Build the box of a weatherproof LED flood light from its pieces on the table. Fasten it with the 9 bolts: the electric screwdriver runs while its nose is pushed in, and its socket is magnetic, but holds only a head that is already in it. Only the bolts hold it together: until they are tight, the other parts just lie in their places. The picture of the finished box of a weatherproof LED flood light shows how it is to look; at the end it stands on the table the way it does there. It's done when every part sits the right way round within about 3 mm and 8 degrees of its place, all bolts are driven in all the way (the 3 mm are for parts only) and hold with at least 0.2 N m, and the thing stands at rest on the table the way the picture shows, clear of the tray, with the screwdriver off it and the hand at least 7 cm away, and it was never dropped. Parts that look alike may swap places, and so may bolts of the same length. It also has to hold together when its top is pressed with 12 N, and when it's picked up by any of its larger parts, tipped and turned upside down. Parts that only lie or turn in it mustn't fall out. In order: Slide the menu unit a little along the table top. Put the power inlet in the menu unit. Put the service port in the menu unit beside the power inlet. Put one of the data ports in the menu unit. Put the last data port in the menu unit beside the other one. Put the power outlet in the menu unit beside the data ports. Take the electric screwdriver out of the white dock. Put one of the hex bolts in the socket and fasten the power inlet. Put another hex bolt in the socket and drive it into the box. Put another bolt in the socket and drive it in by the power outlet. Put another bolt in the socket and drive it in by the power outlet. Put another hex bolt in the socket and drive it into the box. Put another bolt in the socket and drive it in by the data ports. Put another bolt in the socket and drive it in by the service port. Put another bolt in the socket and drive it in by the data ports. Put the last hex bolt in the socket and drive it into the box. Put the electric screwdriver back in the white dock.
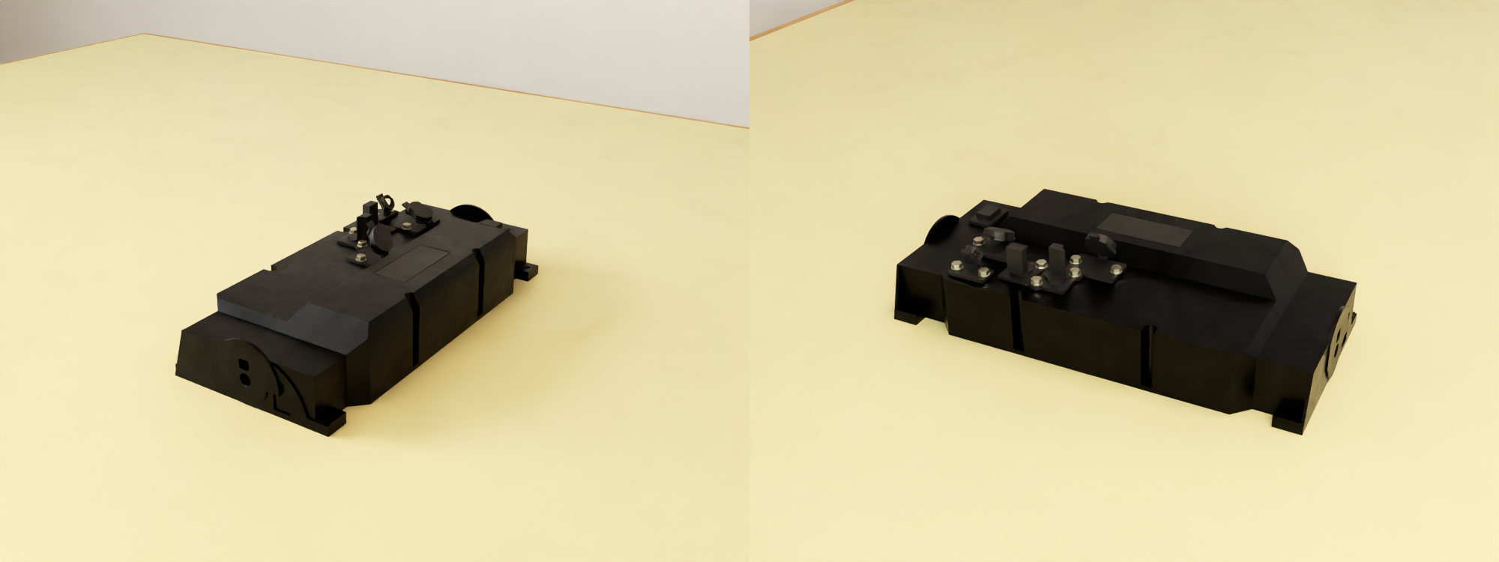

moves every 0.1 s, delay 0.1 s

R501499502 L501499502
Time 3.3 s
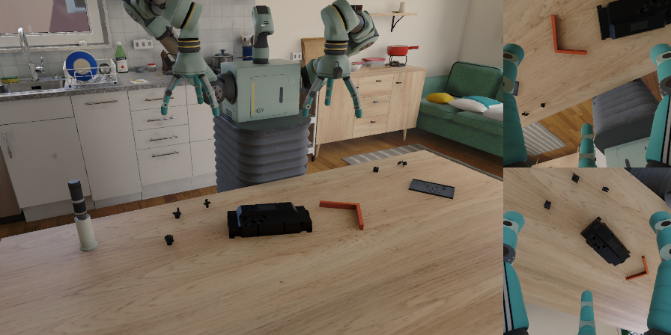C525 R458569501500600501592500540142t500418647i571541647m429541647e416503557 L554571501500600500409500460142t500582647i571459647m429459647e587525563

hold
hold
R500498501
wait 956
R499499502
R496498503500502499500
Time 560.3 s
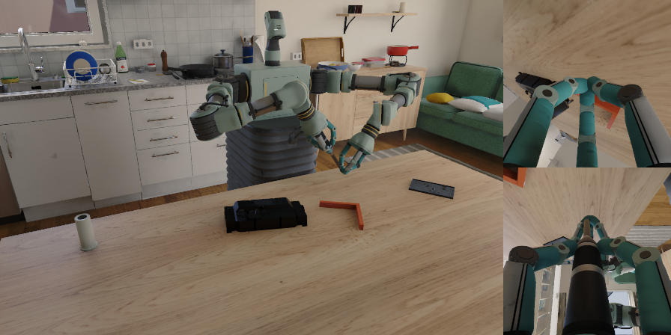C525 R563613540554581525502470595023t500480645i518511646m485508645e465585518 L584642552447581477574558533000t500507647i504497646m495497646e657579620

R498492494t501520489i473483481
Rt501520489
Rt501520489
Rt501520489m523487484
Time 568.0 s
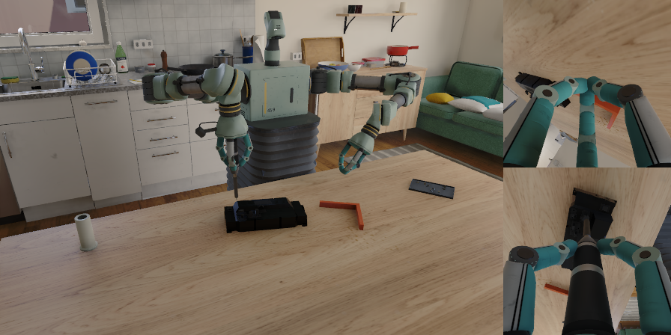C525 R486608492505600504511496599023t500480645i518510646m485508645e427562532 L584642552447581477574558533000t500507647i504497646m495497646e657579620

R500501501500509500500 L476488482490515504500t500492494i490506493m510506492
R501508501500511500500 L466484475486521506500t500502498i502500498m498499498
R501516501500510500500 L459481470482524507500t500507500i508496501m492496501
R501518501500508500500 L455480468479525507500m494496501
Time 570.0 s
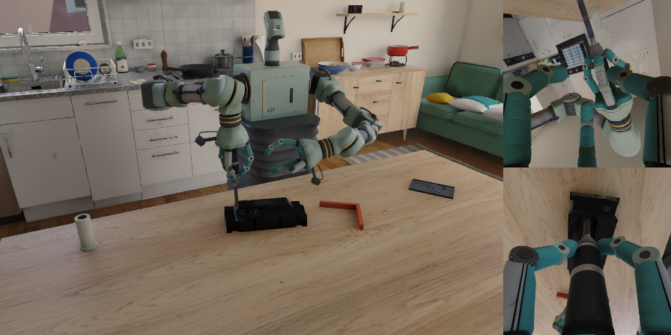C525 R486616492506600503526496597023t500480645i518510646m485508645e426566531 L512612500403521485518514403053t500535647i530483647m470483647e602607571

Rt501520489 L491494496
Rt501520489 L497497499
Rt501520489
Rt501520489
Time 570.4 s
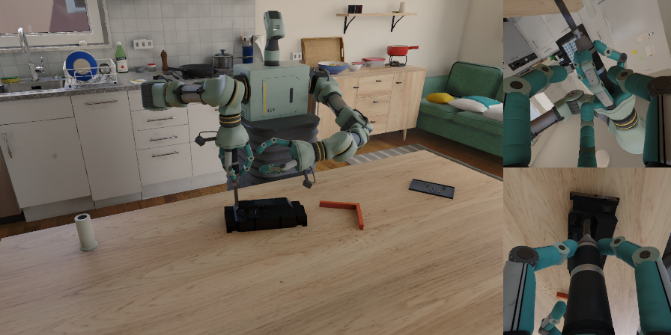C525 R486616492506600503526496597023t500480645i518510646m485508645e426566531 L507610496402515486515502401054t500535647i530483647m470483647e595608569

Rt501520489
Rt501520489
Rt501520489
Rt501520489
Rt501520489
Rt501520489
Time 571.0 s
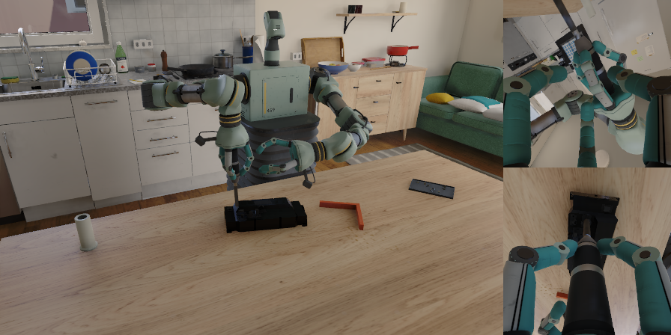C525 R486616492506600503526496597023t500480645i518510646m485508645e426566531 L507610496402515486515502401054t500535647i530483647m470483647e595608569

Rt501520489
Rt501520489
Rt501520489m523487484
Rt501520489
Rt501520489
Rt501520489
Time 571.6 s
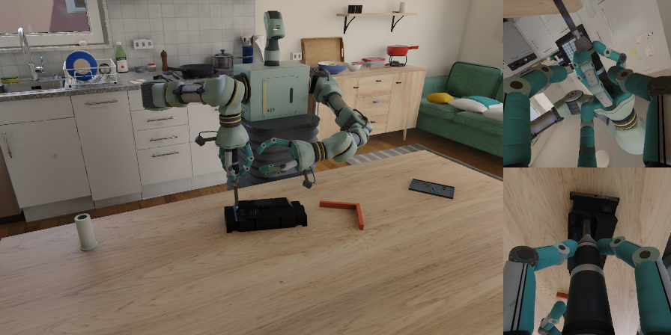C525 R486616492506600503526496597023t500480645i518510646m485508645e426566531 L507610496402515486515502401054t500535647i530483647m470483647e595608569

Rt501520489
Rt501520489
Rt501520489
Rt501520489
Rt501520489
Rt501520489
Rt501520489
Rt501520489
Rt501520489
Rt501520489
Rt501520489
Rt501520489
Rt501520489
Rt501520489m523486484
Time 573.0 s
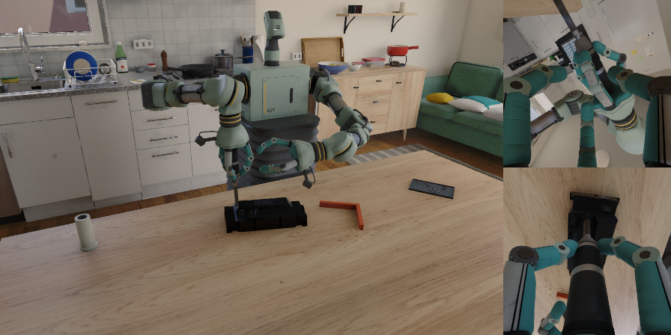C525 R486616492506600503526496597023t500480645i518510646m485508645e426566531 L507610496402515486515502401054t500535647i530483647m470483647e595608569

Rt501520489
Rt501520489
Rt501520489
Rt501520489
Rt501520489
Rt501520489
Rt501520489
Rt501520489
Rt501520489
Rt501520489
Rt501520489
Rt501520489
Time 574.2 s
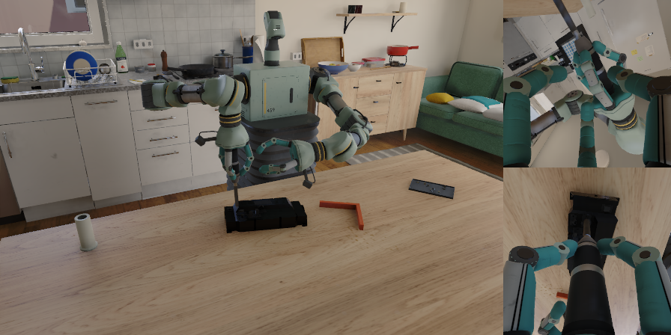C525 R486616492506600503526496597023t500480645i518510646m485508645e426566531 L507610496402515486515502401054t500535647i530483647m470483647e595608569

Rt501520489
Rt501520489
Rt501520489
Rt501520489
Rt501520489
Rt501520489
Rt501520489
Rt501520489
Rt501520489
Rt501520489
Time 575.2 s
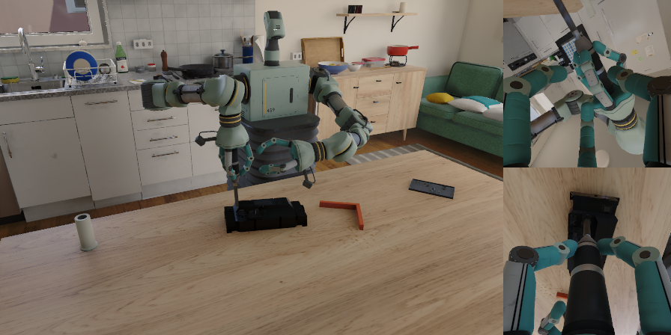C525 R486616492506600503526496597023t500480645i518510646m485508645e426566531 L507610496402515486515502401054t500535647i530483647m470483647e595608569

Rt501520489
Rt501520489
Rt501520489
Rt501520489
Rt501520489
Rt501520489
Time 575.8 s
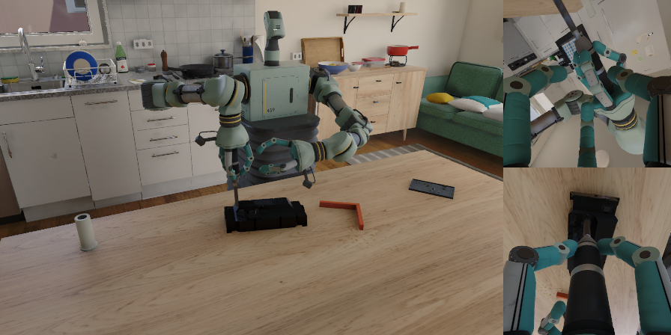C525 R486616492506600503526496597023t500480645i518510646m485508645e426566531 L507610496402515486515502401054t500535647i530483647m470483647e595608569

Rt501520489
Rt501520489
Rt501520489
R500498501t501520489
R498500501t501520489
R497502500t501520489
R497504501t501520489
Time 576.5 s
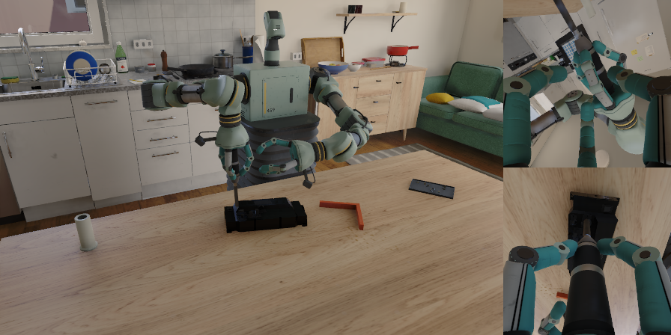C525 R486616492506600503526496597023t500480645i518510646m485508645e426566531 L507610496402515486515502401054t500535647i530483647m470483647e595608569

R499504501t501520489
R500504502t501520489
R501504501t501520489
R501504502t501520489
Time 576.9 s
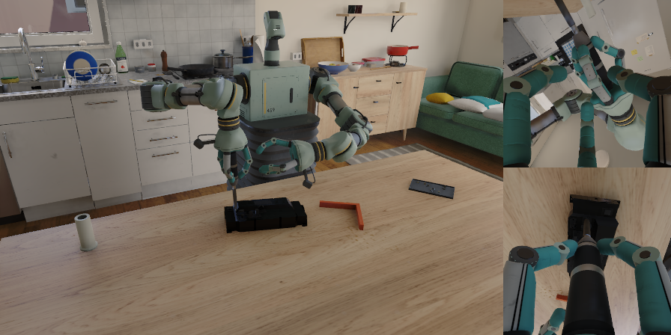C525 R485618491506600503526496596023t500480645i518510646m485508645e426567531 L507610496402515486515502401054t500535647i530483647m470483647e595608569

R501503502t501520489
R502501502t501520489
R502500502t501520489
Rt501520489
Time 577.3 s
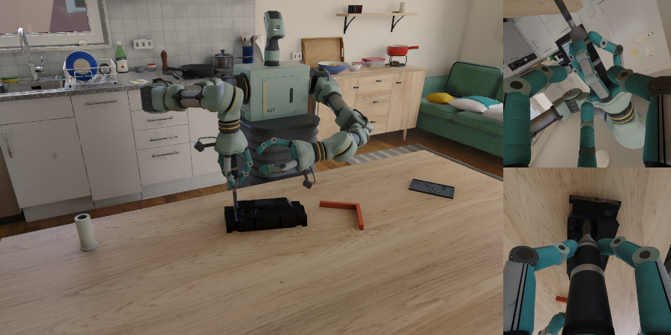C525 R486620492506600503526496597023t500480645i518510646m485508645e425568531 L507610496402515486515502401054t500535647i530483647m470483647e595608569

Rt501520489
R501497502t501520489
Rt501520489
Rt501520489
Rt501520489
Rt501520489
Rt501520489
R501498502t501520489
Rt501520489
Rt501520489
Rt501520489
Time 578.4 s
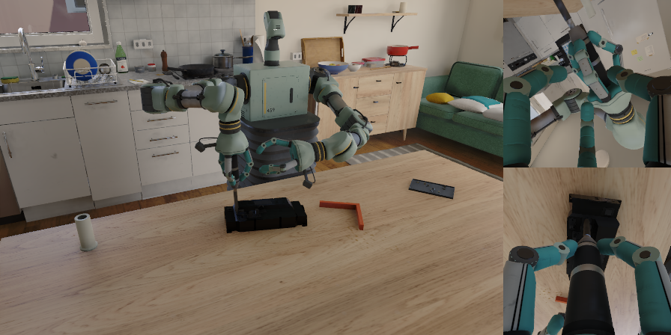C525 R486620492506600503526496597023t500480645i518510646m485508645e426568531 L507610496402515486515502401054t500535647i530483647m470483647e595608569

Rt501520489
Rt501520489
Rt501520489
Rt501520489
Rt501520489
R501499502t501520489
R501501502t501520489
R501503502t501520489
R501502501t501520489
R501501501t501520489
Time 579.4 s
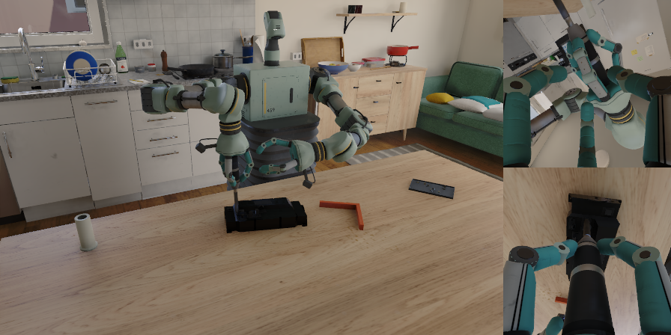C525 R486621492506600503526496596023t500480645i518510646m485508645e426569531 L507610496402515486515502401054t500535647i530483647m470483647e595608569

R501500501t501520489
Rt501520489
R500499502t501520489
R500500501t501520489
Rt501520489
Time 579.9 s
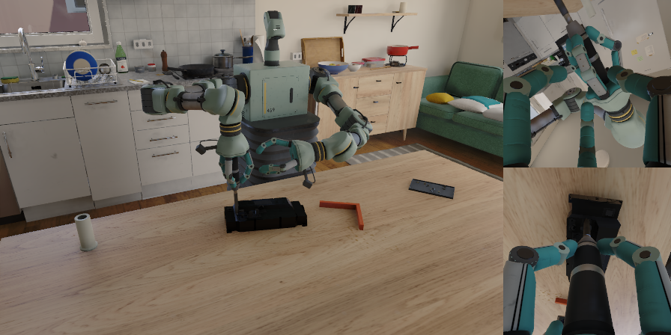C525 R486622492505600503526496597023t500480645i519510646m485508645e426569531 L507610496402515486515502401054t500535647i530483647m470483647e595608569

R500498501t501520489
Rt501520489
Rt501520489
Rt501520489
Rt501520489
Rt501520489
Rt501520489
Rt501520489
Rt501520489
Rt501520489
Rt501520489
Rt501520489
Rt501520489
Rt501520489
Rt501520489
Rt501520489
Rt501520489
Rt501520489 L497499502
Rt501520489 L493500501
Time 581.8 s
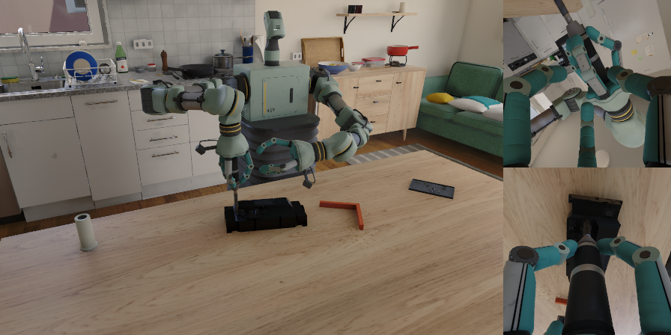C525 R486622492506600503526496597023t500480645i518510646m485508645e426569531 L507610496402515486515502401054t500535647i530483647m470483647e595608569

Rt501520489 L486501501
Rt501520489 L479502500
Rt501520489 L472503500
Rt501520489 L469503500
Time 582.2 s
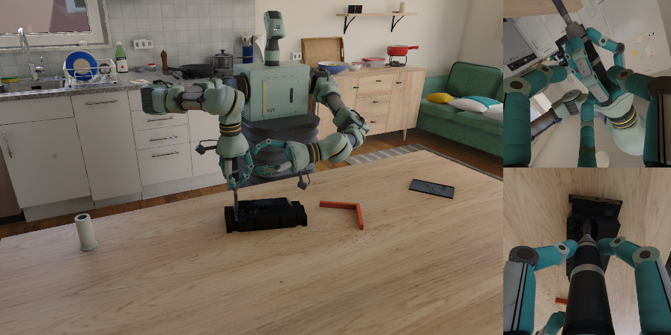C525 R486622492506600503526496597023t500480645i518510646m485508645e426569531 L502611496402515486515502401054t500535647i530483647m470483647e592608568

Rt501520489 L469503499
Rt501520489 L471502498
Rt501520489 L476502498
Rt501520489 L481501499
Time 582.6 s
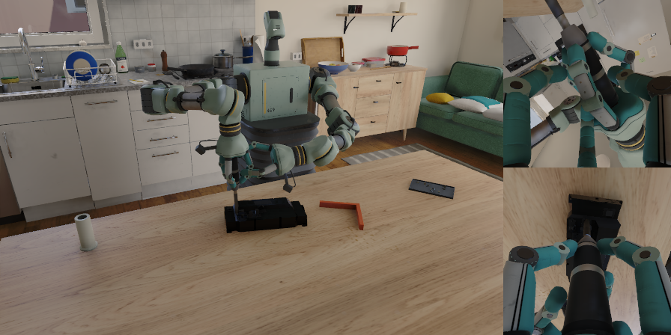C525 R486622492506600503526496597023t500480645i518510646m485508645e426569531 L492613495402515486515502401054t500535647i530483647m470483647e583607567

Rt501520489 L487500500
Rt501520489m522486484 L492499501
Rt501520489 L496499501
Rt501520489
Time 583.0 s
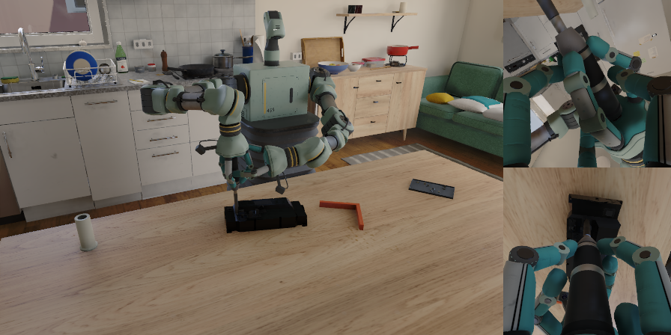C525 R486622492506600503526496597023t500480645i518510646m485508645e426569531 L487613494402515486515502401054t500535647i530483647m470483647e577607566

Rt501520489
Rt501520489 Lt500496500i497502500m503502500
Rt501520489 Lt500494499i492505498m508504498
Rt501520489 L500498502t500485496i481511493m519510493
Rt501520489 Lt500499500i499500500m501500500
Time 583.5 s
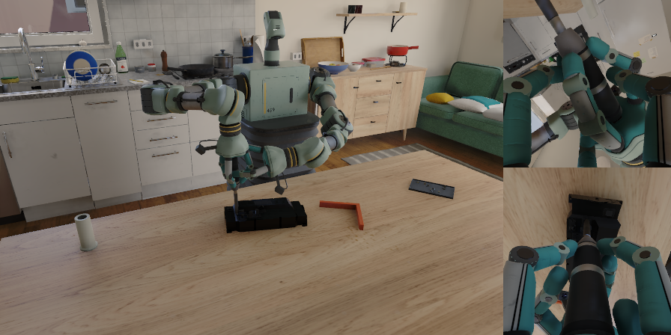C525 R486622492506600503526496597023t500480645i518510646m485508645e426569531 L487614494402515486515502401048t500532647i528484647m472484647e576607566

Rt501520489 Li502499501m497499501
Rt501520489 Lt500492498i496504499m503505499
Rt501520489 L500498503t500482494i481512491m519512491
Rt501520489 Lt500475489i472517483m529517483
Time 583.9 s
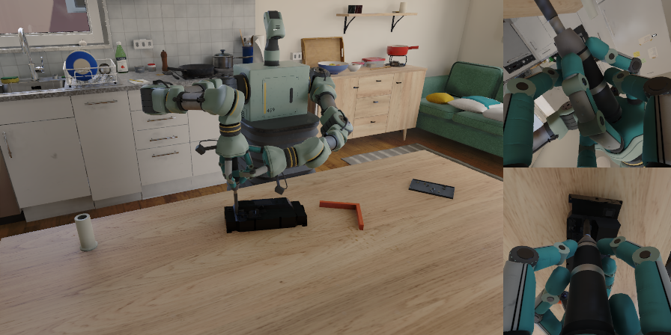C525 R486622492506600503526496597023t500480645i518510646m485508645e426569531 L487613494402515486515502401040t500530646i523486646m476486646e576606566

Rt501520489 Li477515485m525515485
Rt501520489m522487484 L499498503t500474488i480515486m520516486
Rt501520489 L499498502i486515489m513515490
Rt501520489 Lm511515491
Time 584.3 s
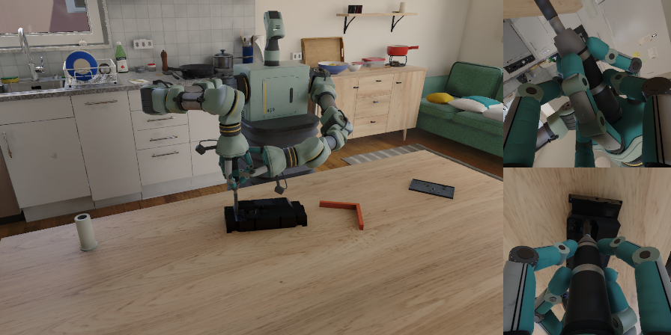C525 R486622492506600503526496596023t500480645i518510646m485508645e426569531 L486613494402515485515502401021t500528646i507488641m493488640e576606566

Rt501520489 Li490516491
Rt501520489i473483481m522487485 Lt500474488m510516491
Rt501520489
Rt501520489
Rt501520489 Li490517490
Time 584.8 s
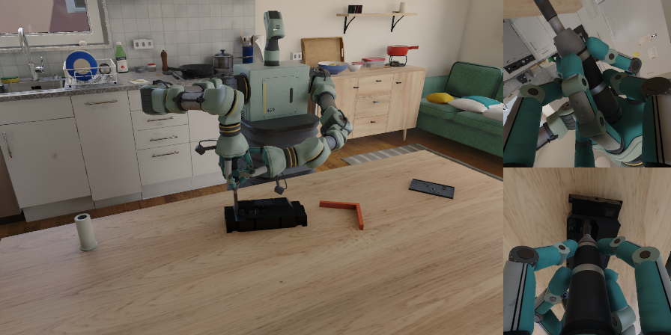C525 R486622492506600503526495597023t500480645i519510646m485508644e426569531 L486613494402515485515502401020t500528646i506489641m494489640e576606566

Rt501520489 Lm509517491
Rt501520489
Rt501520489 Li491518490
Rt501520489
R501499502t501520489 L499499502
R501501502t501520489 L499501502m508518491
Rt501520489 L500502503
R501502502t501520489 L500503503i492518491
R501502501t501520489
R501502501t501520489 L500502502
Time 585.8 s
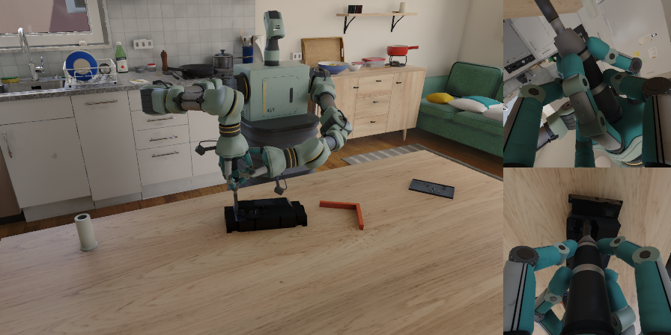C525 R486623492506600503526496596023t500480645i519510646m485508644e425570531 L486614494402515485515502401020t500528646i506489641m493489641e576607566

Rt501520489
Rt501520489 L499501502i493518491m508518491
Rt501520489
R501501502t501520489
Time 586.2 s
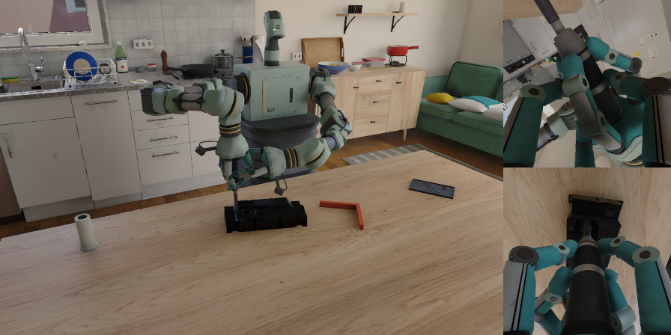C525 R486623492506600503526496597023t500480645i519510646m485508644e426570531 L486614494402515485515501401020t500528646i506489641m493489641e575607566

Rt501520489 Lm507518491
Rt501520489
R501501502t501520489 Li494519492
Rt501520489 L499501502m507518492
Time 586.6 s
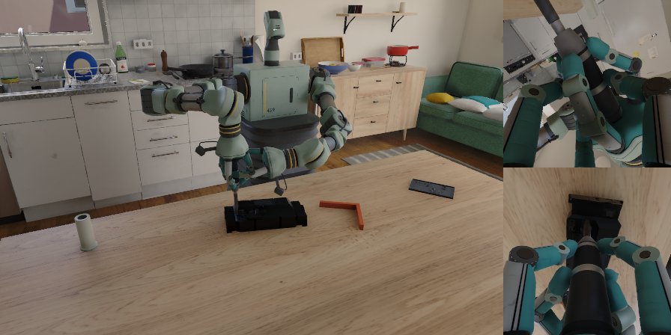C525 R486623492506600503526495597023t500480645i519510646m485508644e425570531 L486614494402515485515501401020t500528646i506489641m493489641e575607566

Rt501520489
Rt501520489 Lm506518492
R501501502t501520489 Li495519492
Rt501520489
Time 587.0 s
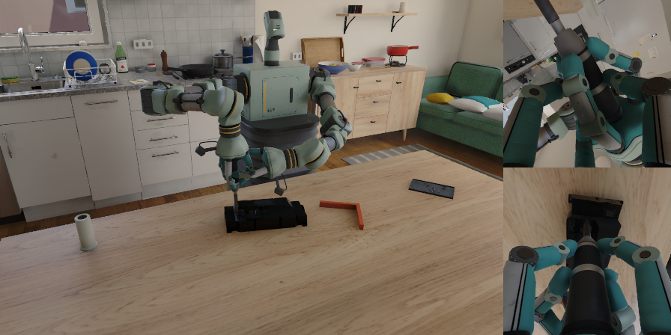C525 R486623492506600503526495597023t500480645i519510646m485508644e425570531 L486615494402515485515501401019t500528646i506489641m493489641e575607566

Rt501520489 L499501502
Rt501520489 Lm506519492
R501501501t501520489 Li496520492
Rt501520489
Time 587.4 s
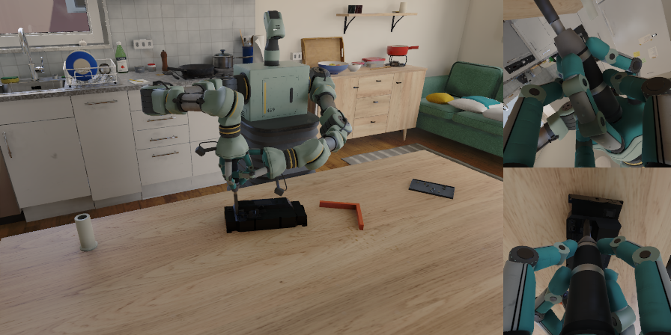C525 R486623492506600503526495597023t500480645i519510646m485508644e425570531 L486615494402515485515501401019t500528646i506489641m493489641e575607566

Rt501520489 Lm505519492
R500501502t501520489
Rt501520489 Li497520492
R501501502t501520489
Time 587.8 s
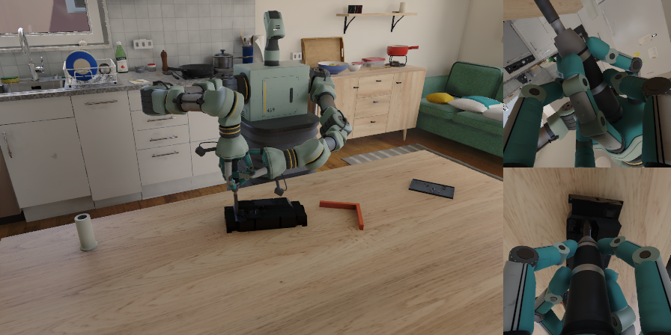C525 R486623492506600503526495597023t500480645i519510646m485508644e425570531 L486615494402515485515501401019t500528646i506489641m493489641e575607566

Rt501520489
Rt501520489m521486485 L499501502
R501501502t501520489 Lm504519492
Rt501520489 Li498520493
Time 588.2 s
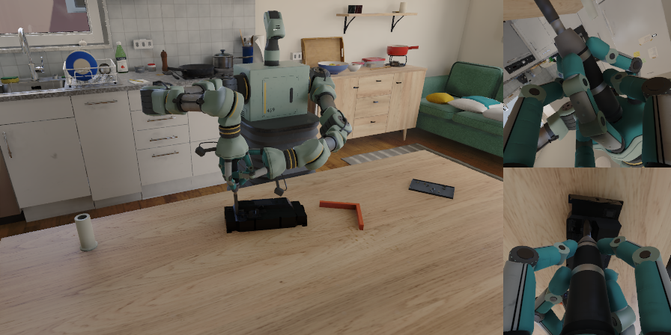C525 R486623492506600503526495596023t500480645i519510646m485508644e425570531 L486615494402515485515501401019t500528646i506489641m493489641e575607566

R501501502t501520489 L499501502m504519493
Rt501520489
Rt501520489
R501501501t501520489 Lm503519493
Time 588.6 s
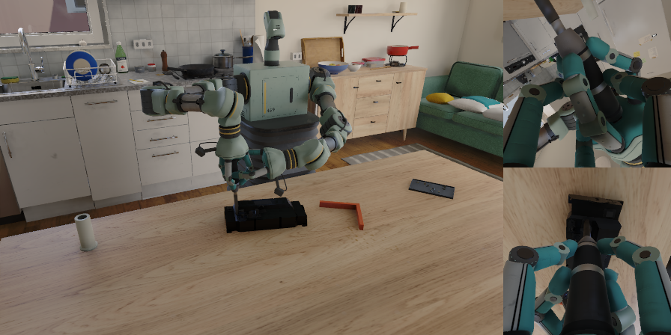C525 R486624492506600503526495596023t500480645i519510646m485508644e425570531 L486615494402515485515501401019t500528646i506489641m493489641e575607566

Rt501520489 Lt500473487i499521493
Rt501520489
R501501502t501520489
Rt501520489
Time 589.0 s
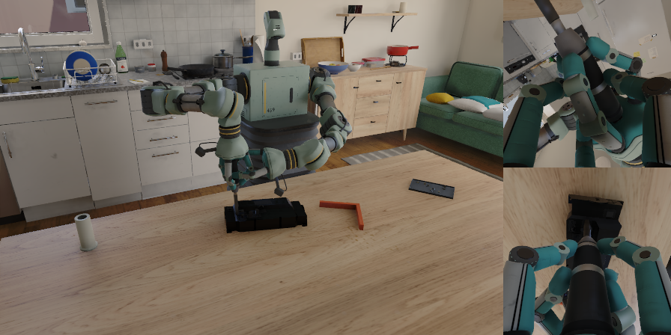C525 R486624492506600503526495597023t500480645i519510646m485508644e425570531 L486615494402515485515501401019t500528646i506489641m493490641e575607566

Rt501520489 Lm503520492
Rt501520489i472484481
Rt501520489 Li499521493
Rt501520489
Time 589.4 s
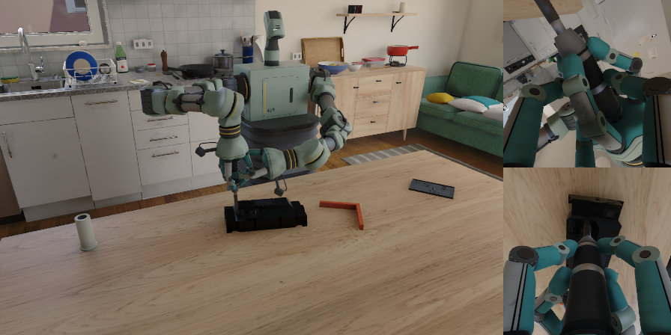C525 R486624492506600503526495597023t500480645i519510646m485508644e425570531 L486615494402515485515502401020t500528646i506490641m493490641e575607566

Rt501520489
Rt501520489
Rt501520489
Rt501520489
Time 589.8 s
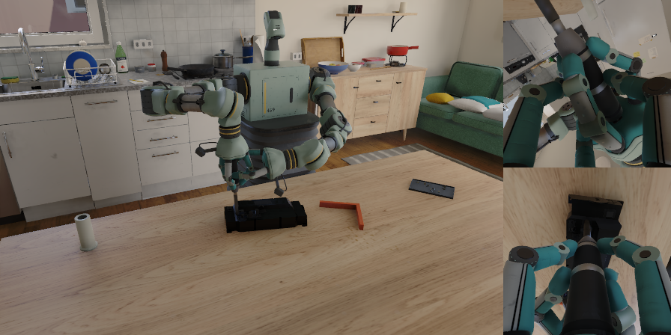C525 R486624492506600503526495596023t500480645i519510646m485508644e425570531 L486615494402515485515502401020t500528646i506490641m493490641e575607566

Rt501520489
Rt501520489i471485481m520485486 Lm503520492
Rt501520489
Rt501520489
